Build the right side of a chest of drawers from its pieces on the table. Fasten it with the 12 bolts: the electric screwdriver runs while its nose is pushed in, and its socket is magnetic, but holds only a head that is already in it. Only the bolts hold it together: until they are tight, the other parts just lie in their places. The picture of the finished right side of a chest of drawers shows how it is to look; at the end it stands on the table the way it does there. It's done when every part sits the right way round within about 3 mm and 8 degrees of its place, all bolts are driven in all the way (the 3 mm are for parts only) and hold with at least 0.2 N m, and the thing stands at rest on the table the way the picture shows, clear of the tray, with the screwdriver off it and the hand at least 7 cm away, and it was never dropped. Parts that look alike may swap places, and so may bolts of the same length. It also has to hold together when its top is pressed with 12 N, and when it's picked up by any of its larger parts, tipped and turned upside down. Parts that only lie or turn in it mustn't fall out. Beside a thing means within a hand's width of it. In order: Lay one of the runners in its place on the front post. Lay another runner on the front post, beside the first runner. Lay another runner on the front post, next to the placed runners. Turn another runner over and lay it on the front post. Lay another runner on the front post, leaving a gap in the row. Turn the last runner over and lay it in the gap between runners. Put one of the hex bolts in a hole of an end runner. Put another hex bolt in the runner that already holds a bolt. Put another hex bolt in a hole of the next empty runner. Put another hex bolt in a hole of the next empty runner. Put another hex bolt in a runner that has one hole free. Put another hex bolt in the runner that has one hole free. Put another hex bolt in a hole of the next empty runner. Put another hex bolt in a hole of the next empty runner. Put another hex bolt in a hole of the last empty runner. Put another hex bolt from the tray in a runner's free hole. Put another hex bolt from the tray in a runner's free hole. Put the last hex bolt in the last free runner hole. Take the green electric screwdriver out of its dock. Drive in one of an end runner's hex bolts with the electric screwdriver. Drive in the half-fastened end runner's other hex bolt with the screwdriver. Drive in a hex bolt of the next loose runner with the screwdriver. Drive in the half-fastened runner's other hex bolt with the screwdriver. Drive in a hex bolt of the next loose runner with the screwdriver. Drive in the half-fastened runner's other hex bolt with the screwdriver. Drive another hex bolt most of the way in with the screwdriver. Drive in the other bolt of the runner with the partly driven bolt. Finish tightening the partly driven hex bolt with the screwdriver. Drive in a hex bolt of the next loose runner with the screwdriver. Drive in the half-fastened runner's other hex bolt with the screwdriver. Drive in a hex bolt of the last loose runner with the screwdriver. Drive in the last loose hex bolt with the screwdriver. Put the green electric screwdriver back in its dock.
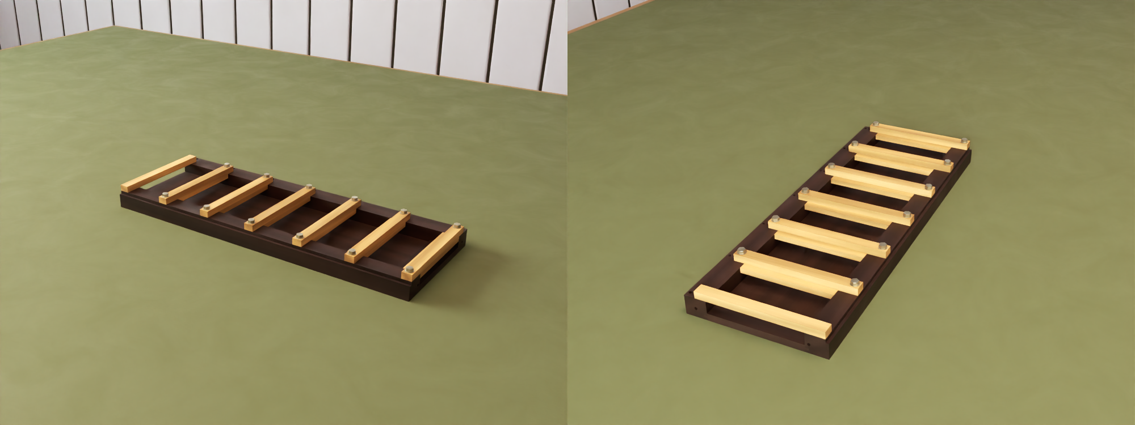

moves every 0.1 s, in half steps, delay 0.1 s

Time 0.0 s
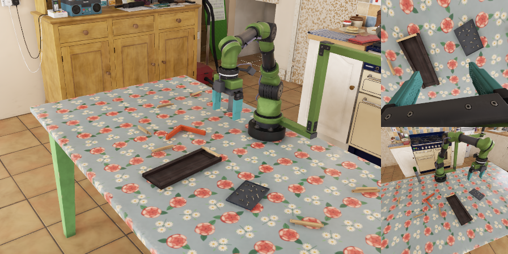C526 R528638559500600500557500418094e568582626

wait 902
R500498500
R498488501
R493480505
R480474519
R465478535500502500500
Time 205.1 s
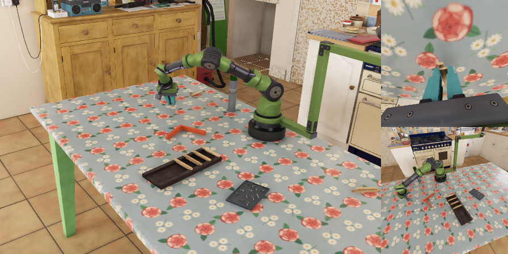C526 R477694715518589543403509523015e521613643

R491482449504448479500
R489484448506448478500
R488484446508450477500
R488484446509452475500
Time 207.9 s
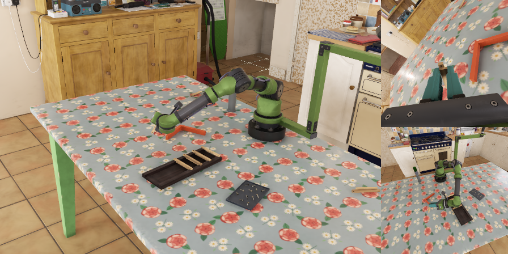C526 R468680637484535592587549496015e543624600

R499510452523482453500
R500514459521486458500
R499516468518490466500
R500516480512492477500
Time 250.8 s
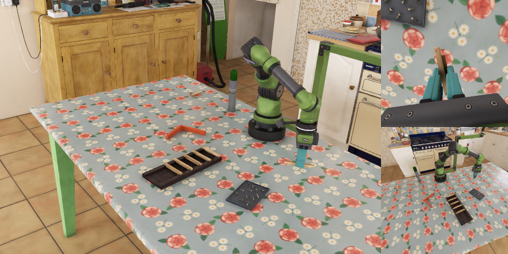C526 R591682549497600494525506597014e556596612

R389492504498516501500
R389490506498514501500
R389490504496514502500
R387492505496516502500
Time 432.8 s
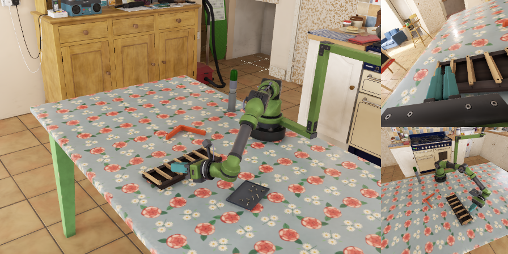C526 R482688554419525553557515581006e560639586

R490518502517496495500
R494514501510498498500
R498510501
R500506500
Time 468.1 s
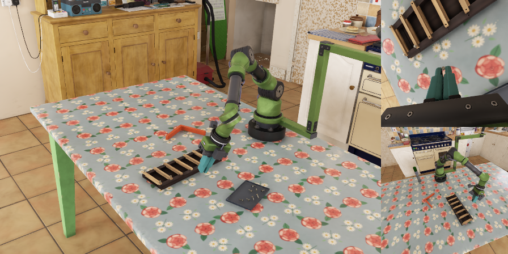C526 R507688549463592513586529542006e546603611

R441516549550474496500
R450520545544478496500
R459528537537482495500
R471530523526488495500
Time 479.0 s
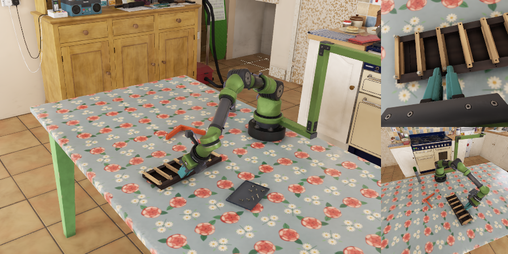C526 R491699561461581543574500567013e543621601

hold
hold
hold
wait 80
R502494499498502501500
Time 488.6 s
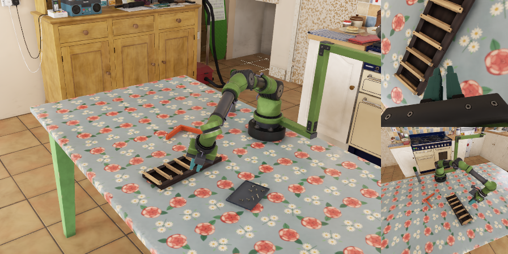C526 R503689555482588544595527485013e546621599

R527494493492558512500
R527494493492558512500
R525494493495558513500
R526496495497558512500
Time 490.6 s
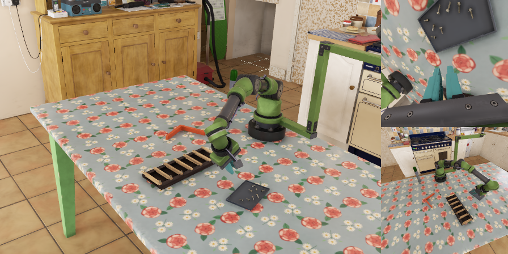C526 R536688550533584542431552450013e551624594

R538504492524554511500
R540504492526554511500
R540506492526552511500
R537508491529552512500
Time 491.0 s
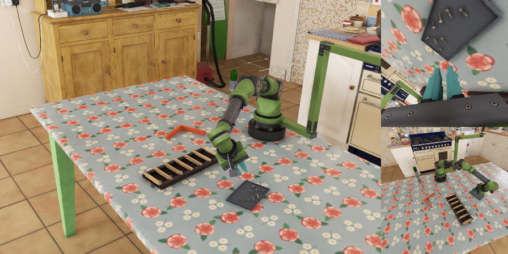C526 R545688548544580541413550497013e552625593

R537508489531552511500
R538510488531550511500
R538512486531548511500
R538514486533548510500
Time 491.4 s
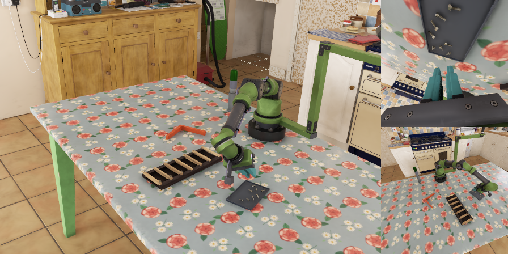C526 R554690546553575540416538540013e554627591

R535516485534548509500
R530518485532542508500
R526522489527534506500
R520522491519524505500
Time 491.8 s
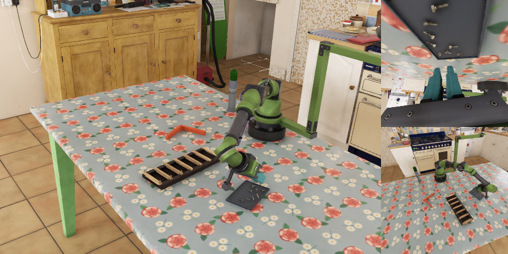C526 R561694543561569539433519572013e557632588

R512520493512514503500
R505516496507508501500
R502512499
R500506500
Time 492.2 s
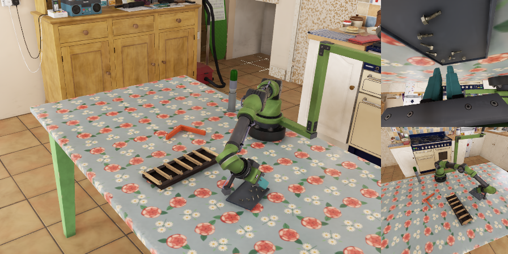C526 R563698542564567539441511580013e558636587

hold
hold
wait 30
R500504500
R500512500500498500500
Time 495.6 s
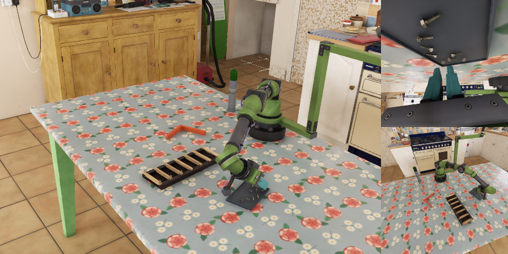C526 R563698542564567538440511580013e558637587

R500514500
R502512499
R502506499
hold
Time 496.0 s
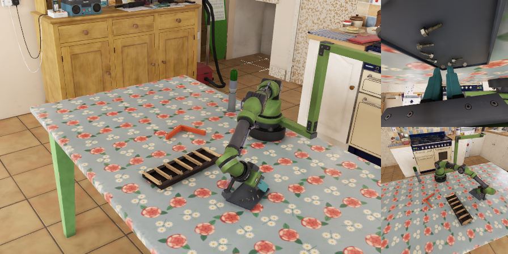C526 R563701542564567539440511579013e558639587

hold
R500500500500500500487
hold
hold
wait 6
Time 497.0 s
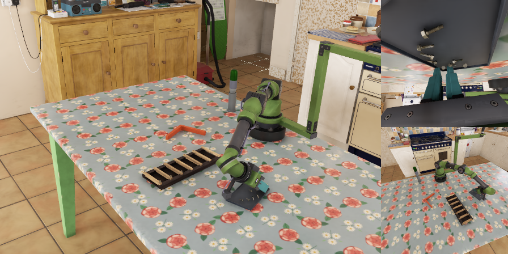C526 R563701542564567539440511579007e558639587

hold
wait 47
R498496501
R496486500
R486474504494496501500
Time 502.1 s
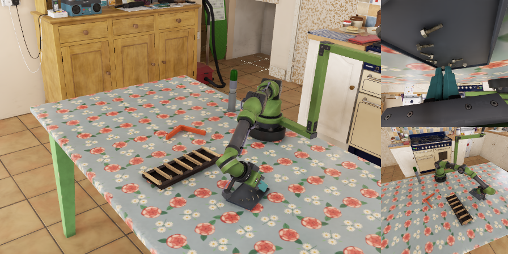C526 R563701542564567539440511579006e558639587

R472462510486494502500
R453456518478490500500
R436456527468486501500e471428539
R423460533461482501500
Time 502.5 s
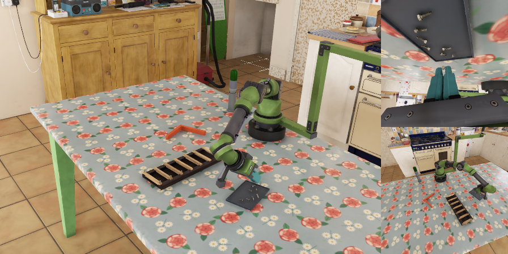C526 R555692544561571534435521573006e556630590

R416466533458480503500
R414474532457478505500
R411480531457476507500
R409484532458476509500
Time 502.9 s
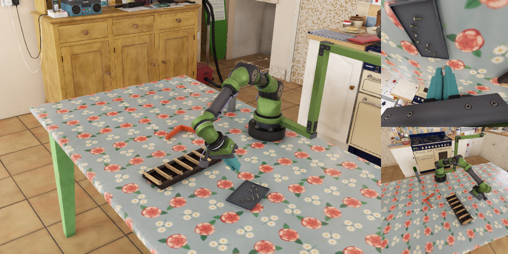C526 R537686551555581518425540553006e549615600

R411490531458476509500
R410494530459474511500
R408496528460474513500
R408496528461476515500
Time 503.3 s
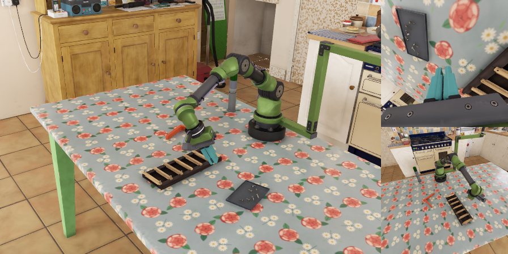C526 R518684558547588501414546523006e542609610

R410496528461474515500
R410500528461474516500
R407508531462474518500
R405512532463474520500e456518549
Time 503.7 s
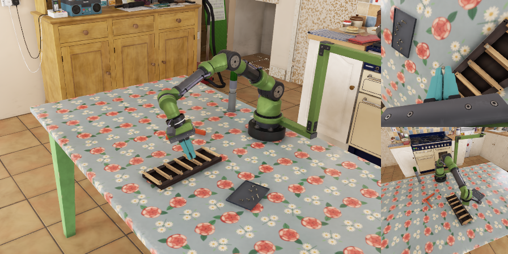C526 R498683564539590483408538494006e534609619

R406516529464474522500
R410520528465474524500
R413526524466474523500
R421530523470478521500
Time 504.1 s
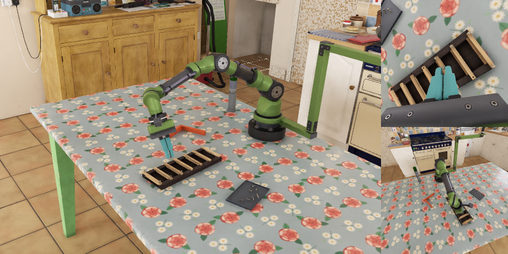C526 R478687570530589465407518467006e525614629

R436536519477484518500
R458536514484488513500
R476530506491492508500
R486520504
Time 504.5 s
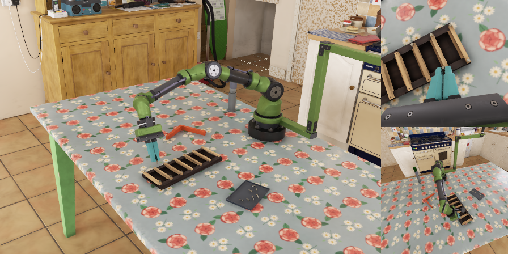C526 R466695573524586455411501455006e518623634

R496512500
R500508500500500500500
hold
R500500500
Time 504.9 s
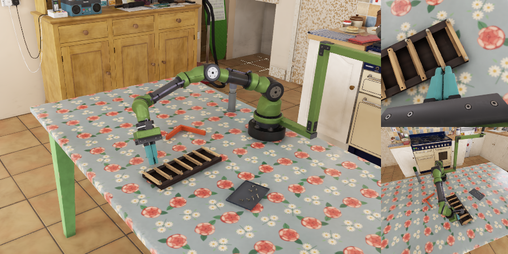C526 R464697573524586454411500454006e517626635

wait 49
R500502500
R498504501
R498506501
R498506501
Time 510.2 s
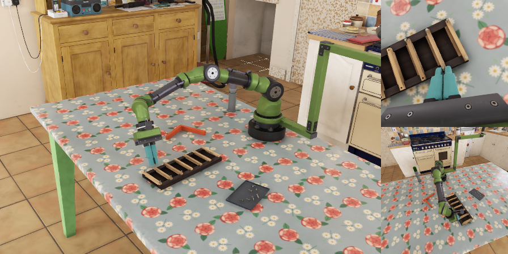C526 R464697573524586454411500454006e517626635

R500508500
hold
R500504500
hold
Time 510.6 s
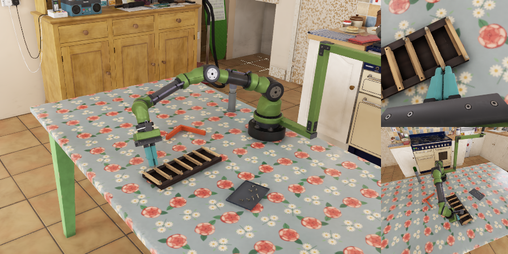C526 R464699573524585454411500454006e517627634

hold
hold
hold
hold
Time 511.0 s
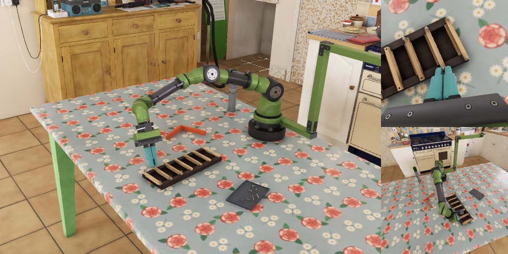C526 R464699573524586454411500454006e517627634

hold
hold
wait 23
R502502499
R502506499
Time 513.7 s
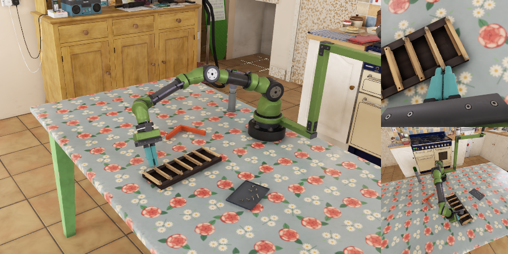C526 R464699573524586454411500454006e517627634

R500506500
R500506500
hold
hold
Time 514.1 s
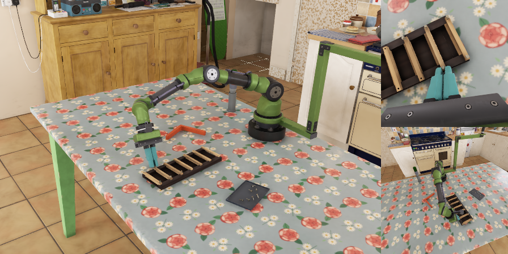C526 R464700573524586454411500454006e517628634

hold
hold
hold
hold
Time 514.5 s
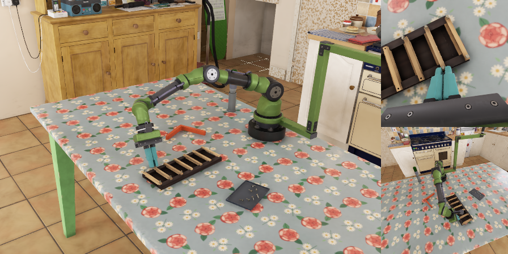C526 R464700573524585454411500454006e516628634

hold
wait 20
R500502500500500500515
R500502500500500500503
R500502500500500500507
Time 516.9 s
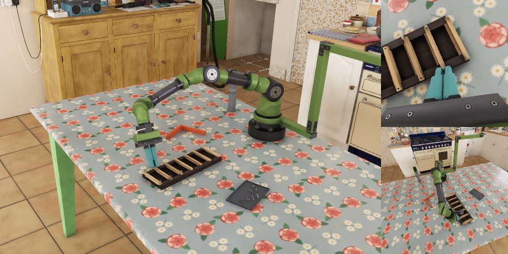C526 R464700573524585454411500454006e516628635

hold
hold
hold
hold
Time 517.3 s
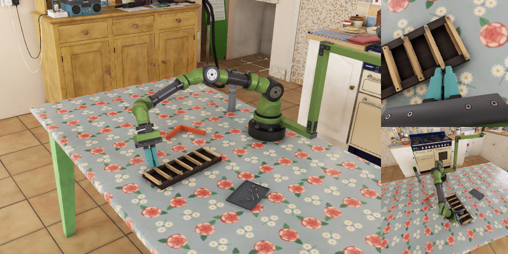C526 R464700573524585454411500454012e516628635

hold
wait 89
R502492499
R504482498502502499500
R516468497506506493500
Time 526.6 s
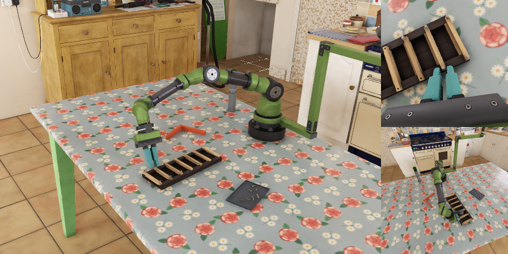C526 R464700573524585454411500454013e517627635

R534458492512512488500
R554458488523518482500
R571464483529524477500
R581472481534528472500
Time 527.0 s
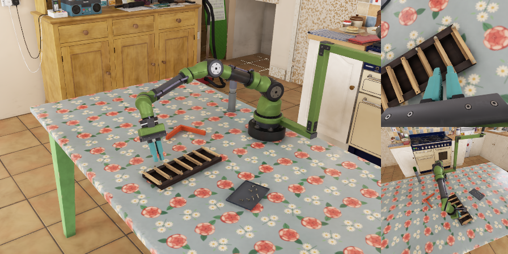C526 R471692572527587460408511462013e521620632

R584476482537528474500
R585482479537530475500
R584486477538530477500
R584492477540530476500
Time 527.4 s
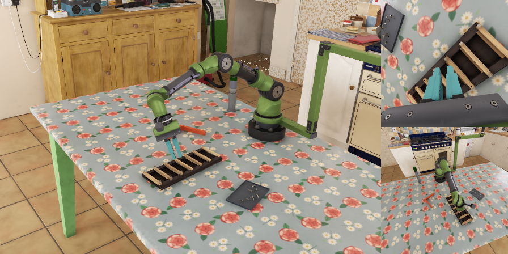C526 R489686568537590476407535489013e529612624

R583494475541530478500
R583494475542530482500
R581494476541528485500
R581496476542528486500e526508463
